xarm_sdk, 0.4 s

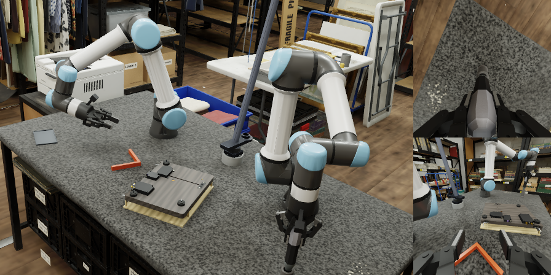R 449 -332 197, -49 84 -23, 87 50 1, 60. L 501 644 211, 0 1 -100, 50 -87 -1, 32. Camera 1482 1122 1032, -67 -59 -44, -69 72 9
right.set_servo_cartesian([449.3, -331.5, 197.1, 178.4, -76.8, 121.6])
right.set_gripper_position(600)
left.set_servo_cartesian([500.6, 643.6, 211.3, -179.4, -0.5, 30.1])
left.set_gripper_position(320)

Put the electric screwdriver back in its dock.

right.set_servo_cartesian([449.4, -331.4, 197.1, 178.4, -76.9, 121.8])
left.set_servo_cartesian([501.2, 642.7, 205.4, -179.5, -1.0, 30.1])
left.set_gripper_position(222)
